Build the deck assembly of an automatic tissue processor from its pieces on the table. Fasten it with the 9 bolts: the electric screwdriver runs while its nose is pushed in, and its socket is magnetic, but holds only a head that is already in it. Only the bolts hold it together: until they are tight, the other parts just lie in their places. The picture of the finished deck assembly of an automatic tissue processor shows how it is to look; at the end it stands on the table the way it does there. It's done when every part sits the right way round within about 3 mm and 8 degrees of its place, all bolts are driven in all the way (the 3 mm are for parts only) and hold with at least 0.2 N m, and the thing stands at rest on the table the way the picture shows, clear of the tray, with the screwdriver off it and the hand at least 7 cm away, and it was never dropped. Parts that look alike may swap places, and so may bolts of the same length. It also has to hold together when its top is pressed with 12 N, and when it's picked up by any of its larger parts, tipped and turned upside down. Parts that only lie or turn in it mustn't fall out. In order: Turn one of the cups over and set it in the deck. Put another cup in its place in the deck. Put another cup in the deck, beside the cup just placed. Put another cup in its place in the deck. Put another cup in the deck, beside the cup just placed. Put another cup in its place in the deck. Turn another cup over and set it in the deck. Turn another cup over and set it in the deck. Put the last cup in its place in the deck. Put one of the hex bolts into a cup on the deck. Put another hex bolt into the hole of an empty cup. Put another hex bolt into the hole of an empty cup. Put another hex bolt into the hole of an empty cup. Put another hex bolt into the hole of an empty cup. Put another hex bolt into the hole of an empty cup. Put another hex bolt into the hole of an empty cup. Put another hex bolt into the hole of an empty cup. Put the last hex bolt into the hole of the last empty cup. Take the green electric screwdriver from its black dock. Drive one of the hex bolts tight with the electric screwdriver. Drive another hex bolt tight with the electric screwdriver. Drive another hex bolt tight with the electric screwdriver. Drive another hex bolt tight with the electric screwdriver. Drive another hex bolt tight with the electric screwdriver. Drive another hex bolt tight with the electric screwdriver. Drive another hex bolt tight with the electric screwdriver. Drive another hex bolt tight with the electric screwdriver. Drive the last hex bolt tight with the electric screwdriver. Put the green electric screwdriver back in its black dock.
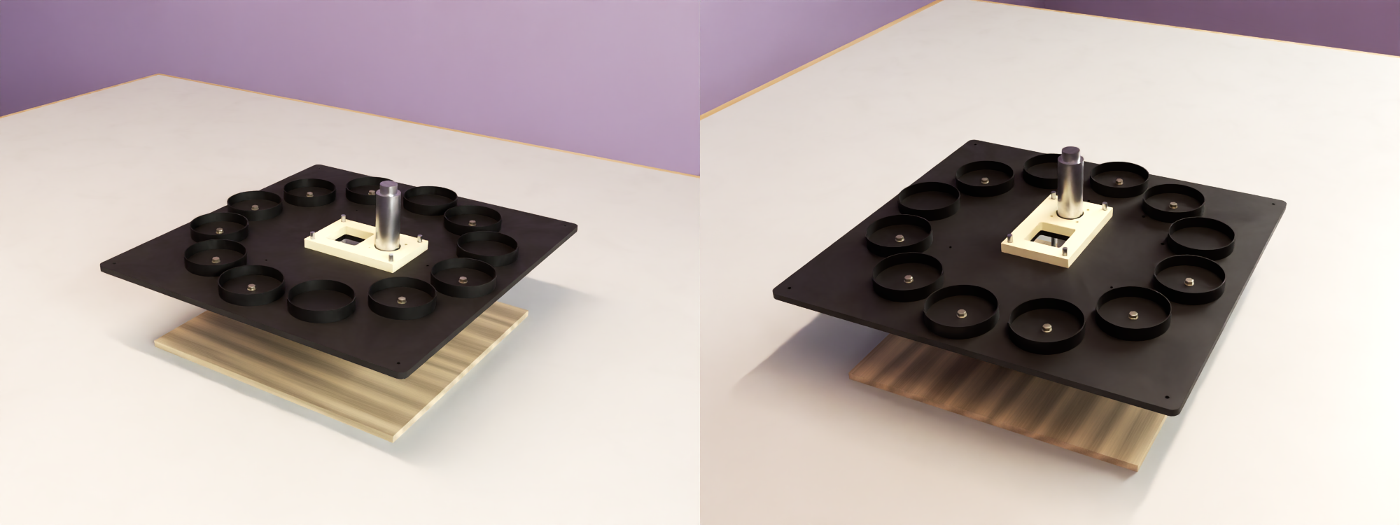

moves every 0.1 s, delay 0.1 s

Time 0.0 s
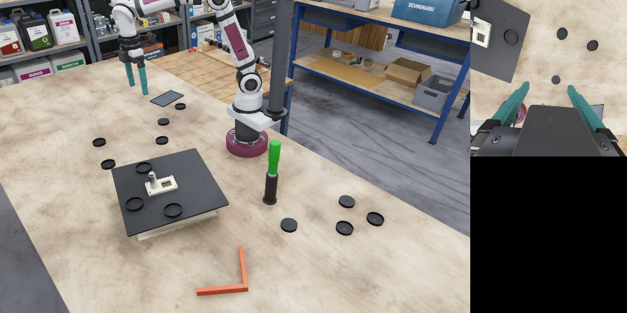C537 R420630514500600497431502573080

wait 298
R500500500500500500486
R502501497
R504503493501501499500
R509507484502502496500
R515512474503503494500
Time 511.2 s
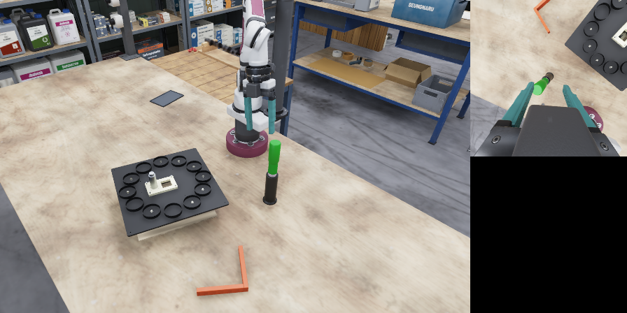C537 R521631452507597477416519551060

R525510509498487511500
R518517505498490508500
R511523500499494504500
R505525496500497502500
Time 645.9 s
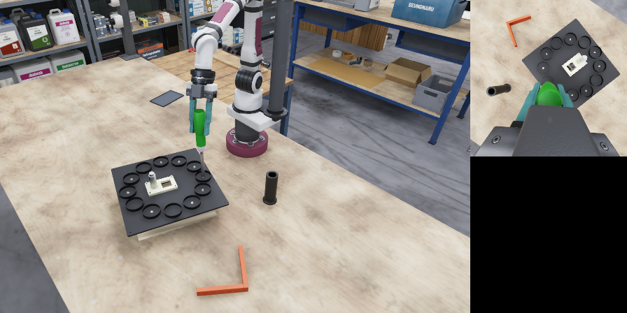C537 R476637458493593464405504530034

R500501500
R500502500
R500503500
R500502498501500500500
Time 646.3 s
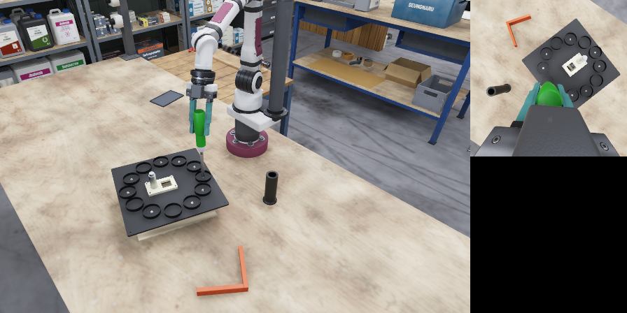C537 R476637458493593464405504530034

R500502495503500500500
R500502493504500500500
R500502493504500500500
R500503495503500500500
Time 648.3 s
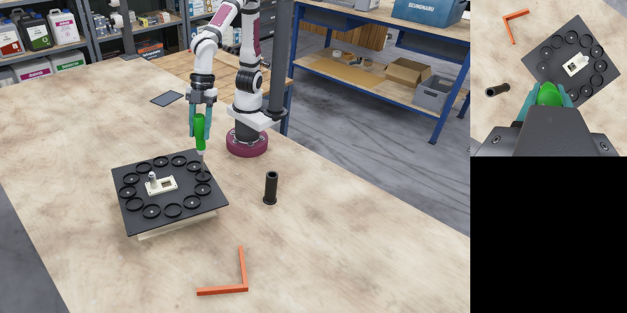C537 R476639455493595471405502530034

hold
hold
R500504500
hold
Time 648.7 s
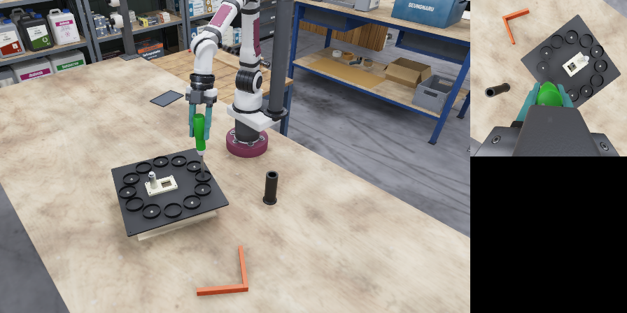C537 R476639455493595471405502530034

hold
hold
hold
hold
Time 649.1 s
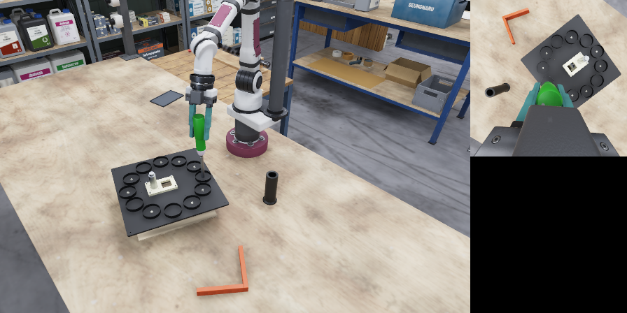C537 R476639455493595471405502530034

hold
hold
hold
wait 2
R500502500500499500500
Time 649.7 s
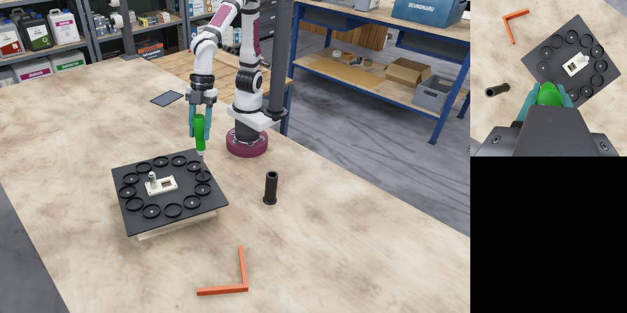C537 R476639455493595471405502530034

R500500500500498500500
R500499500500497500500
R500499500500497500500
R501499500500497500500
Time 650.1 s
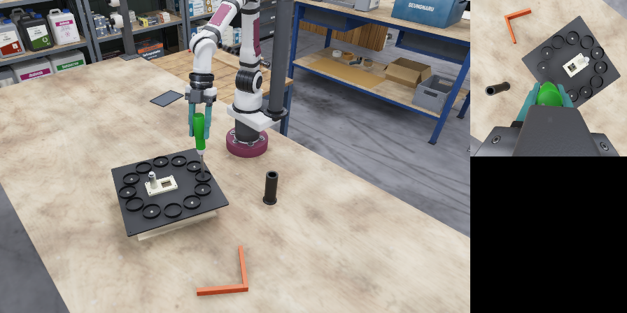C537 R476638455494595471404502527034

R501499500
R500497500
R500496500
R500496500
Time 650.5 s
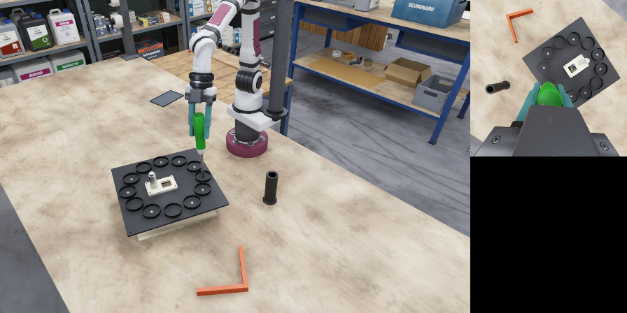C537 R476638455494595470403502525034

R500497500
R500497500
hold
hold
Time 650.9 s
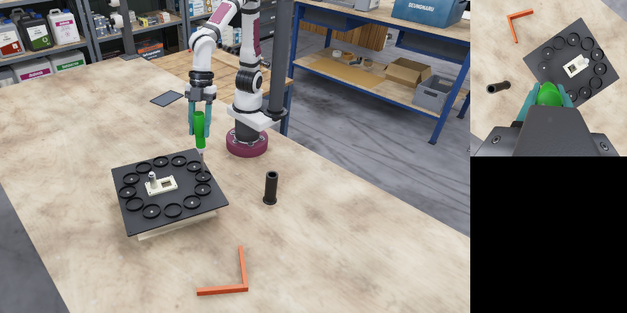C537 R477637455495595470403502525034

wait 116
R500498500
R501494500
R504489500
R513486499
R524485497500501500500
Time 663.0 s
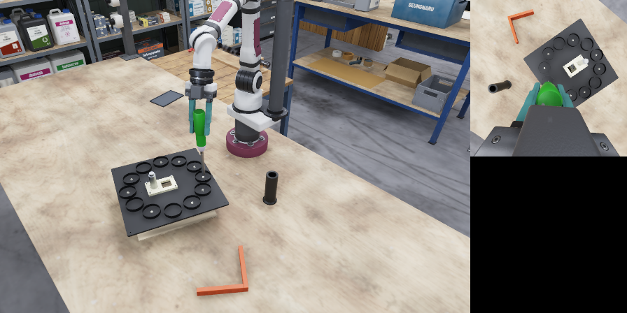C537 R477634455494595471403502525034

R535487496
R543491496499501500500
R548493496
R550494496
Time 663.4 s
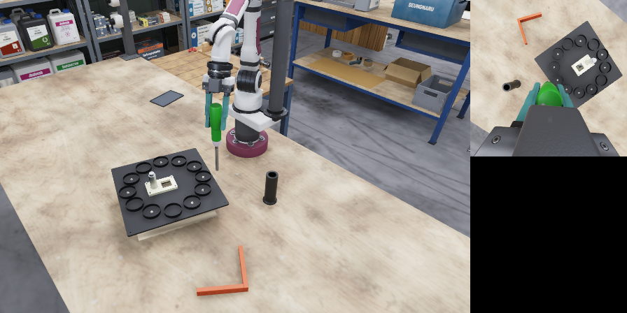C537 R491629454492595471404500527034

R550495496500501498500
R550495496
R550495496
R548496496500501499500
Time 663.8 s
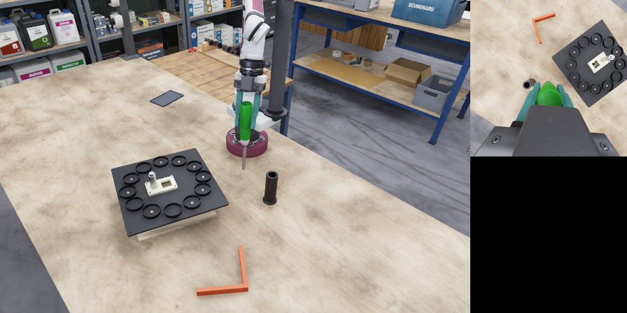C537 R513627452492595471404500528034

R540499497
R531503498
R519504499
R509504499
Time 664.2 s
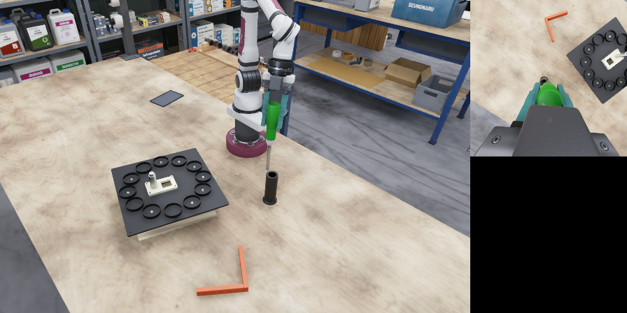C537 R530627451491595471404500529034

hold
hold
hold
R500500500
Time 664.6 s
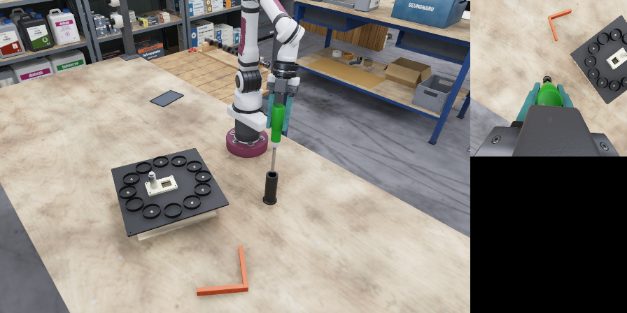C537 R532628451492595471404501529034

hold
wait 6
R500500500
R500503500
R500508500
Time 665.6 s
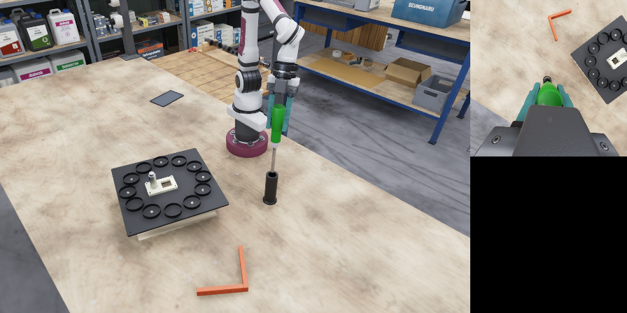C537 R532629451492595471404501529034

R500513500500500499500
R500518501
R500523501
R500528500
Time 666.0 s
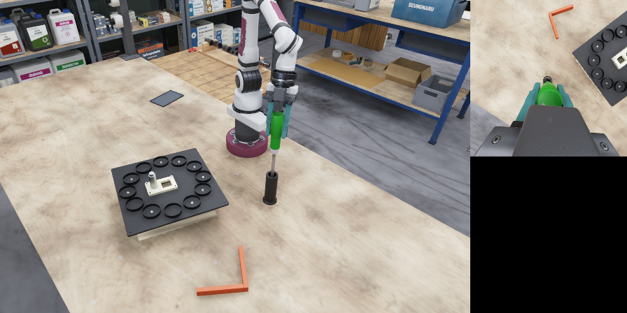C537 R532636451493595471404502529034

R500531500
R500533501
R500531501
R501526501
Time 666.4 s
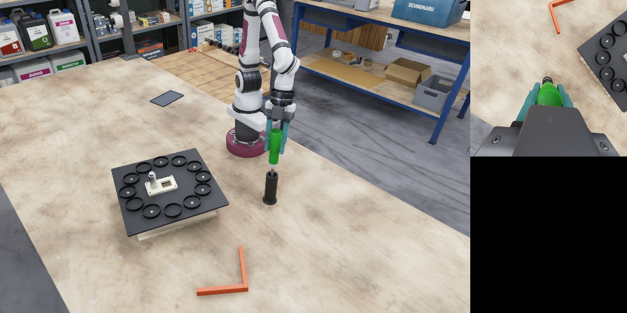C537 R532648451493595471404502529034

R500520501
R500513501
R500507501
R500503500
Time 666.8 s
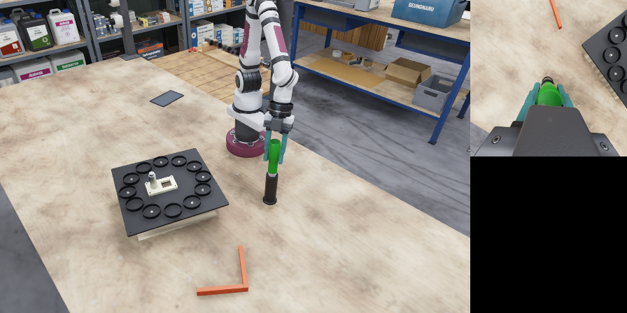C537 R532658451493595471404502529034

R500501500
R500501500
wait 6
R500502500500500500526
hold
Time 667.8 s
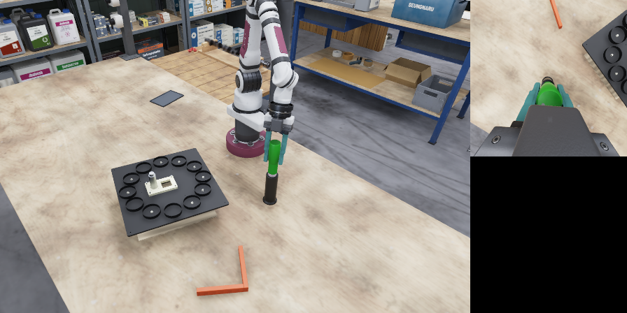C537 R532658451493595471404502529034

hold
hold
R500499500
R500497501
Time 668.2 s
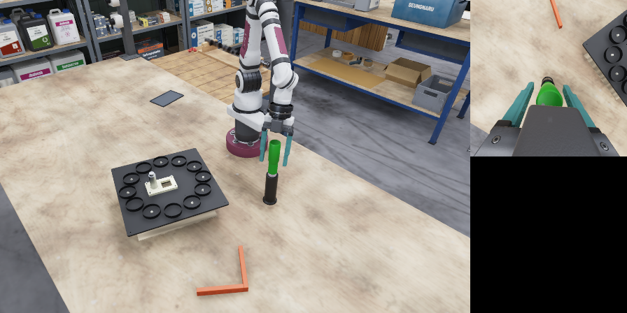C537 R532659451493595471404502529060

R501492502
R501485504
R501478506
R502472507
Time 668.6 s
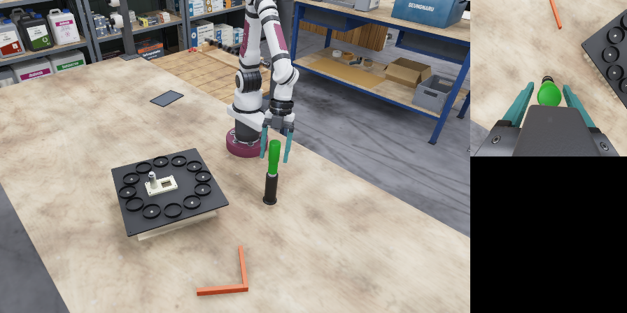C537 R532656452493595471404502529060

R503469508
R503468509
R503469509
R503472508
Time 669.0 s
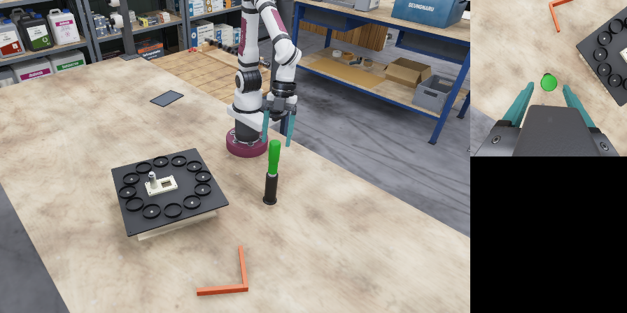C537 R533642456493595470404502529060

R502477506
R502484504
R501492502
R500497501
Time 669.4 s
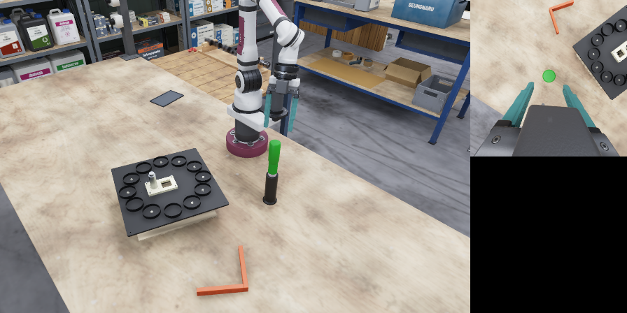C537 R534632459493595471404502529060

hold
hold
hold
hold
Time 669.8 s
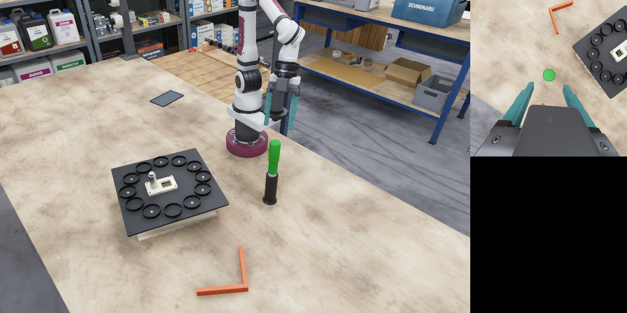C537 R534631459493595471404502529060

hold
hold
hold
hold
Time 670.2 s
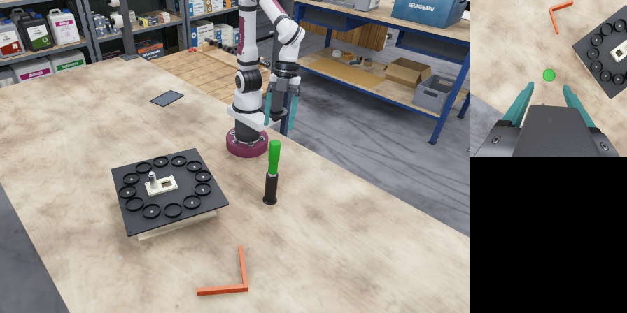C537 R534631459493595471404502529060

hold
hold
hold
hold
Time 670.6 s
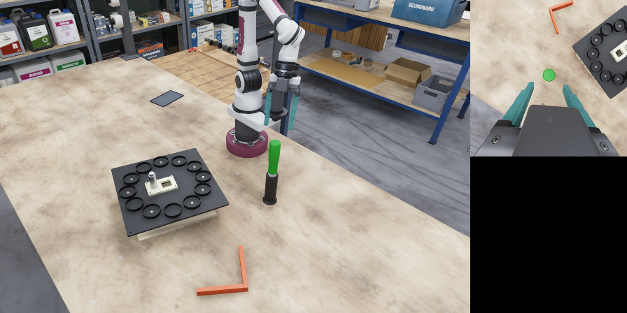C537 R534631459493595471404502529060

done
